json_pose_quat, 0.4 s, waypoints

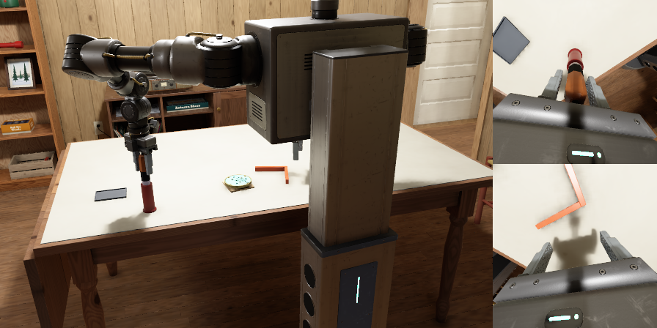R 530 -168 857, 0 0 -100, 82 -57 0, 91. L 462 432 917, 0 0 -100, -85 -53 0, 46. Base. Camera -955 549 1509, 87 -29 -39, -33 -94 -3
{"right": {"position": [0.530, -0.168, 0.857], "rotation": [0.002, 0.885, 0.465, -0.001], "gripper": 0.091}, "left": {"position": [0.462, 0.432, 0.917], "rotation": [0.001, 0.875, -0.484, 0.000], "gripper": 0.046}, "base": [0.000, 0.000, 0.000]}

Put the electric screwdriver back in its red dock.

{"right": {"position": [0.529, -0.167, 0.857]}, "left": {"position": [0.461, 0.432, 0.961]}}
